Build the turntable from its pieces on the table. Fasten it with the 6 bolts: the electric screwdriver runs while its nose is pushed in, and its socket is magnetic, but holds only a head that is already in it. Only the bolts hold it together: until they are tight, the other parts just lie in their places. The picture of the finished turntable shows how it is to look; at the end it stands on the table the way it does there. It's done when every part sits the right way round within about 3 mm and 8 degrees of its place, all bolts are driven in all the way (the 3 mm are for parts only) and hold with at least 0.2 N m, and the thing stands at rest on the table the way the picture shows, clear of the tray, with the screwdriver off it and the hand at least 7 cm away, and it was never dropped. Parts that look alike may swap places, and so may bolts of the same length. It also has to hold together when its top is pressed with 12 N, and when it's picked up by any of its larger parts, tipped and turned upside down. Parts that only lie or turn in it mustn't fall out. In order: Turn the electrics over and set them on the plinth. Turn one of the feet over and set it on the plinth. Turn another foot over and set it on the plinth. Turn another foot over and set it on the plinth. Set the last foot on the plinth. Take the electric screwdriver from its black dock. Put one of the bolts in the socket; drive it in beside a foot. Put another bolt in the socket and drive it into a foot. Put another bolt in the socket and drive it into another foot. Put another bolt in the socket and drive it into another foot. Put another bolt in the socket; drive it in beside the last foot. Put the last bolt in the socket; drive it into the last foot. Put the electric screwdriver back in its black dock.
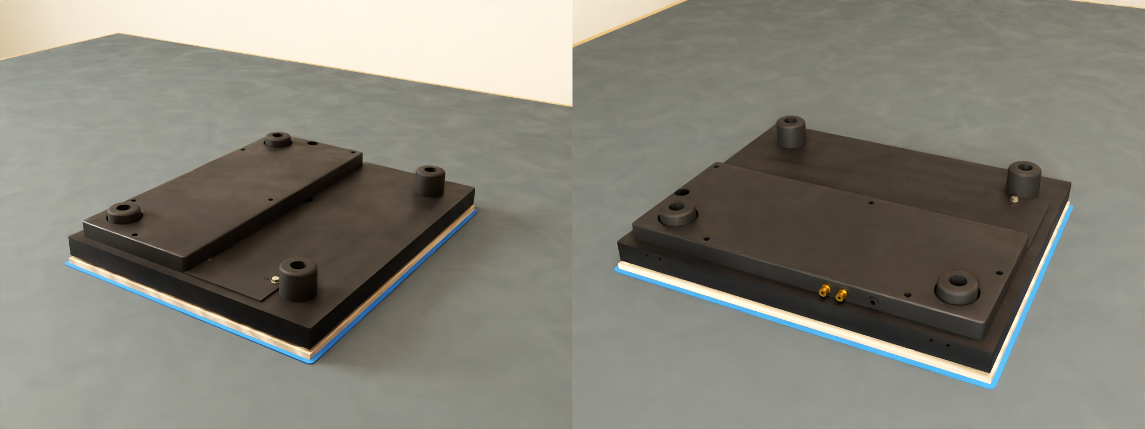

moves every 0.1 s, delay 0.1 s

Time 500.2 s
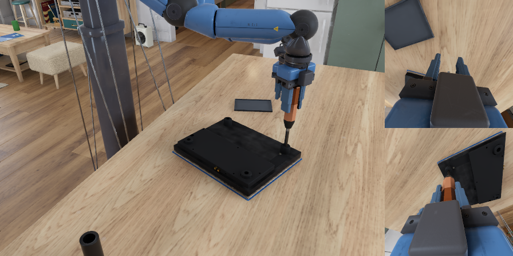C532 R568613457500600500413500450031e492545480 L581637520500600499582499442040e514574566

hold
R500502500
hold
hold
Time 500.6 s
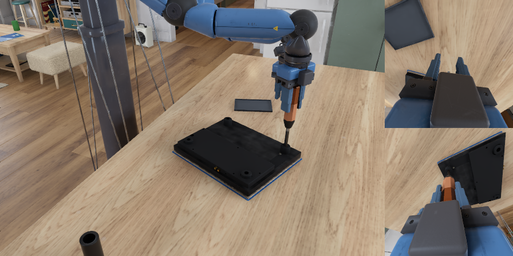C532 R568613457500600500413500450031e492545480 L581637520500600499582499442040e514574566

hold
hold
hold
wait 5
R500503500
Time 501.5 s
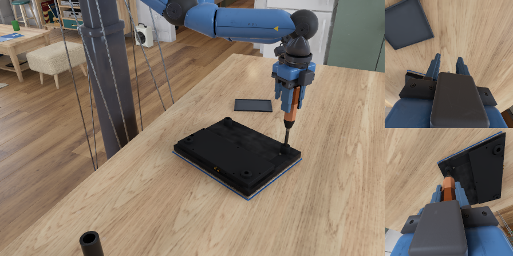C532 R568613457500600500413500450031e492545479 L581637520500600499582499442040e514574566

R500504500
R500505500
R500505500
hold
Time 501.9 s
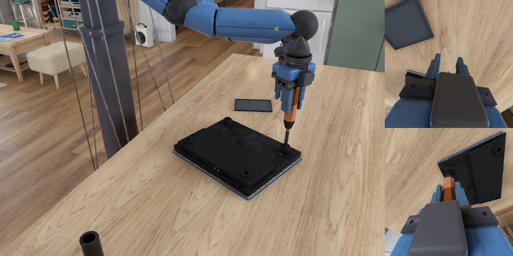C532 R568613457500600500413500450031e492545479 L581637520500600499582499442040e514574566

R500505500
hold
R500506500
hold
